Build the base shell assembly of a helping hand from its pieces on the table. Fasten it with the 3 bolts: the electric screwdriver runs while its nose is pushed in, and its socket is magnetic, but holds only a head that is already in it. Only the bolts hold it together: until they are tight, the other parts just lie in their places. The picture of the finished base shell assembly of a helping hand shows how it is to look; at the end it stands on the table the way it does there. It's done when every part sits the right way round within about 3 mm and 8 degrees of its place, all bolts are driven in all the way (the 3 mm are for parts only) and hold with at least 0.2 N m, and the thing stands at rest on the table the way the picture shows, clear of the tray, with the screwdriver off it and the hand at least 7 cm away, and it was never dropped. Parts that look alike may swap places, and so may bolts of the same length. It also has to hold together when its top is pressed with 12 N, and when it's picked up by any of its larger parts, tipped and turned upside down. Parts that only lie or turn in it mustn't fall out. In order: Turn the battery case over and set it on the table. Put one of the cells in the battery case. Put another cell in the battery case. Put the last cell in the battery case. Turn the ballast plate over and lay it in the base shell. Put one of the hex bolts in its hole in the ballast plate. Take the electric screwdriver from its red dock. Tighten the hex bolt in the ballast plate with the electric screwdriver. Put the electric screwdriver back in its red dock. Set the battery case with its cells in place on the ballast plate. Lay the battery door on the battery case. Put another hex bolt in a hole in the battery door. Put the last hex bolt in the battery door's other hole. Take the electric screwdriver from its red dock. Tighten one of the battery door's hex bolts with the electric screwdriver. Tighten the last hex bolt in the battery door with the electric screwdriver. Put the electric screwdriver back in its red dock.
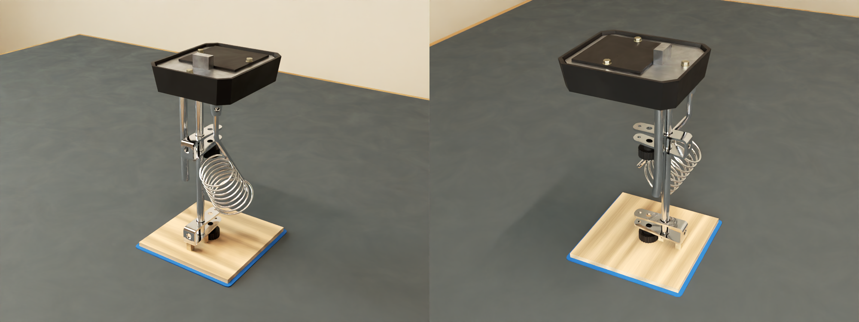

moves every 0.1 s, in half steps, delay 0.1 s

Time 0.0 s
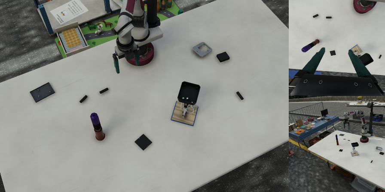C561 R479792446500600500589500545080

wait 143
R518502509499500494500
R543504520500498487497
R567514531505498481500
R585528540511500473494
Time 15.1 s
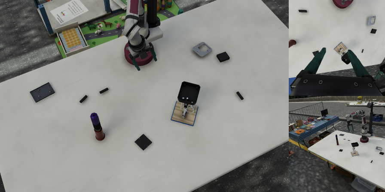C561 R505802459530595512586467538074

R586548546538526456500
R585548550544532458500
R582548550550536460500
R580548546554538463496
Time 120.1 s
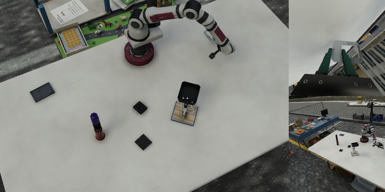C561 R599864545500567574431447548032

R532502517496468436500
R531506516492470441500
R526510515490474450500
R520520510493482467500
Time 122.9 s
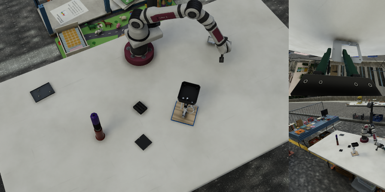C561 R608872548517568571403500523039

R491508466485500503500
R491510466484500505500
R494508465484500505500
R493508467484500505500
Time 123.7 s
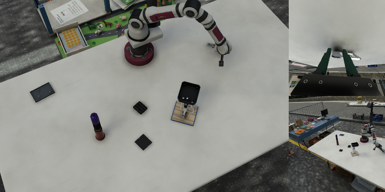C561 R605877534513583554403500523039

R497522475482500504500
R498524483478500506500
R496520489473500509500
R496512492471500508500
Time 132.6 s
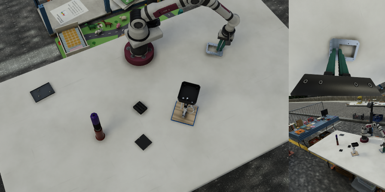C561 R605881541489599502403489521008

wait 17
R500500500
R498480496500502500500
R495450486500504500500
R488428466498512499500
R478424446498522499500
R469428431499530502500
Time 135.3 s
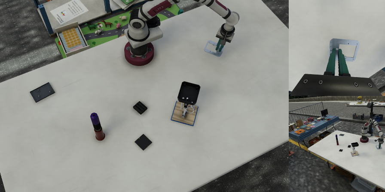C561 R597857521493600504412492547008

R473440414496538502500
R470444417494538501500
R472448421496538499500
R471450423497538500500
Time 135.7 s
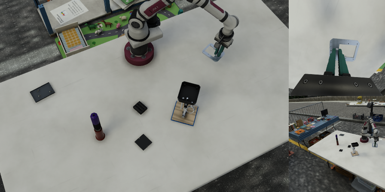C561 R590843500495600503431494572008

R469452421497538500500
R468454420497538500500
R465456420497538500500
R461458422496536499500
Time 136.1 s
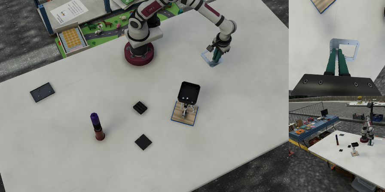C561 R584834486496600504451495587008

R460460424496538499500
R457462422497538500500
R454464419497538500500
R454468419497538500500
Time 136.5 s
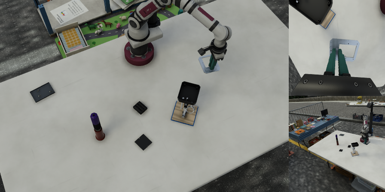C561 R576825469498600503477497597008

R455474418497538500500
R453484416497536500500
R448490413497536500500
R450504417496536499500
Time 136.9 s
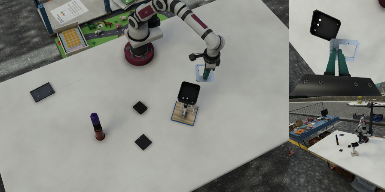C561 R566820451499600502505498600008

R456524426497532500500
R467536445497522500500
R482540464497514500500
R492528481
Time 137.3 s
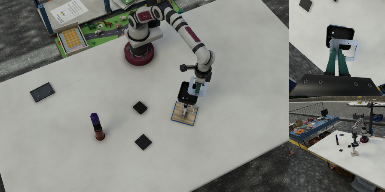C561 R557824435500600501527499596008

hold
hold
hold
hold
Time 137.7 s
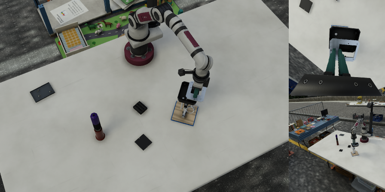C561 R556828433500600500529500596008

hold
hold
R500500500
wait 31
R492498501498500499500
R479498504497500498500
R472500507495500496500
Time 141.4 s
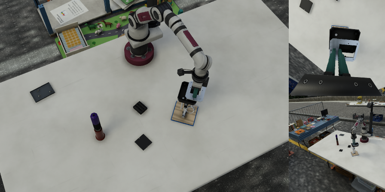C561 R554828433501600499529501596008

R468502509495502496500
R477508507
R486512505497500500500
R493514502
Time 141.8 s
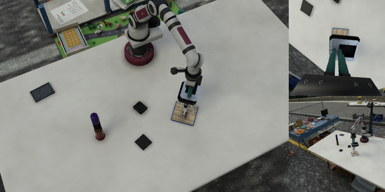C561 R549830435503600495530504595008

R496512502
R496508502
R498502503
R498500503504500501500
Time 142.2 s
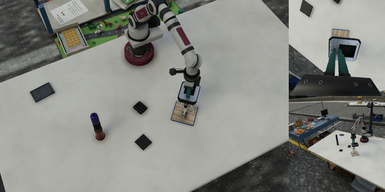C561 R548832435503600495530504595008

R499502502506500502500
R500502500505500504500
R500502500505500504500
R500504500
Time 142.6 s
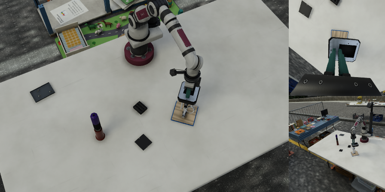C561 R548832435500600498530502595008

R501506498502500501500
R501508498
R501506498
R500504500
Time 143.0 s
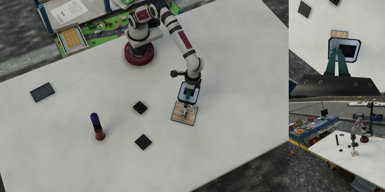C561 R548834435500600500530501596008

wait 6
R500504500500500500515
R500504500500500500509
hold
hold
hold
hold
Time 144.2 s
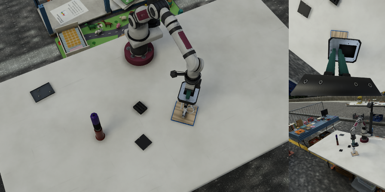C561 R548834435500600500530500596014

hold
hold
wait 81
R495488504
R484464508
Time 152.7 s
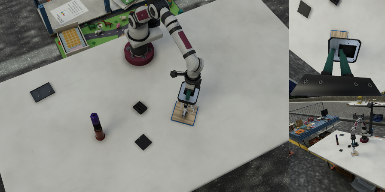C561 R547833435500600500530500596017

R463448519500498500500
R436448531500496500500
R415462536500496500500
R400476532500496503500
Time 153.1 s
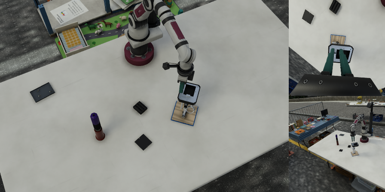C561 R535823441501600499528501596017

R393484524500498503504
R390490519
R391496515
R392504513
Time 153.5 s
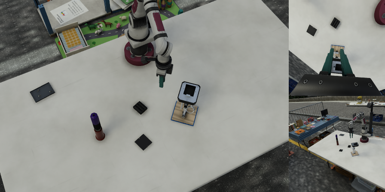C561 R511821445501600498527501596021

R393510514501500506500
R394518517
R395522515499502504500
R398524515499502504503
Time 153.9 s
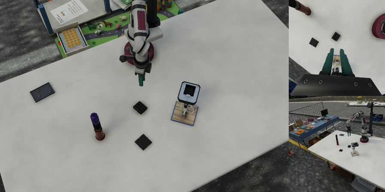C561 R491823448500600498527502596021

R398526515
R397528517501498506500
R397530520
R397532520499498504497
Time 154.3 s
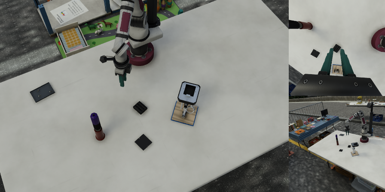C561 R467830451499600498527502596024

R397536520501496506500
R397540520501496506500
R397542520501496506500
R400540519501494506500
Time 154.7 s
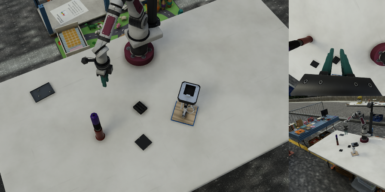C561 R445838455498600498524502597021

R401540520501492506500
R402542523501492506504
R402542526501494506500
R401542528501494506500
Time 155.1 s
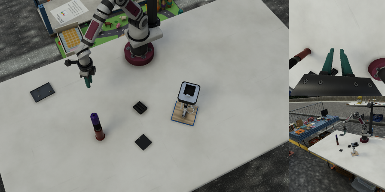C561 R424847460496600498519502598025

R404540527502492504497
R404540527502492504500
R401542528501492506500
R401542528501492506500
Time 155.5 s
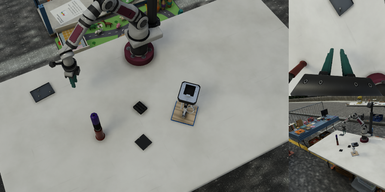C561 R403856466495600499513501599022

R402542526502492504500
R403544522502492504500
R409544514502492504500
R417540507502492504500
